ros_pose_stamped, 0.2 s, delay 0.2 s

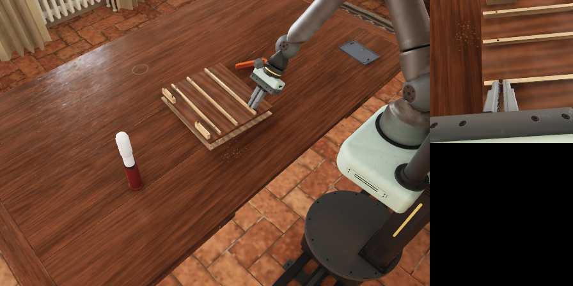R 466 212 63, 7 56 -83, 99 -11 0, 6. Base. Camera -113 934 963, 47 -43 -77, -68 -73 0
pose: {position: {x: 0.4662, y: 0.2124, z: 0.0628}, orientation: {x: -0.711, y: -0.638, z: -0.221, w: 0.195}}
gripper: {position: 0.0060}
base: {forward: 0.0000, left: 0.0000, turn_left: 0.000}

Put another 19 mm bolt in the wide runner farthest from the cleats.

pose: {position: {x: 0.4670, y: 0.2117, z: 0.0628}, orientation: {x: -0.711, y: -0.638, z: -0.221, w: 0.195}}
gripper: {position: 0.0210}
base: {forward: 0.0000, left: 0.0002, turn_left: 0.000}
